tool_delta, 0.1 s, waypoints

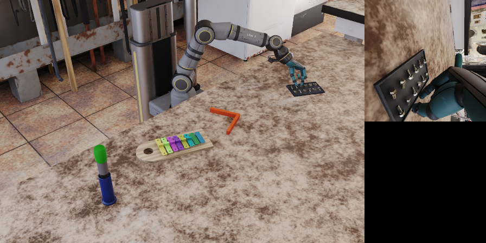R 501 925 1582, 8 82 -57, 98 4 20, 4, tips 13 27 105, 13 52 106, 5 37 63. Base. Camera 967, -2 58 82, 100 3 0

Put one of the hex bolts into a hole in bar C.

R504503509502486498499t500500500i500500500m500500500 B500500500
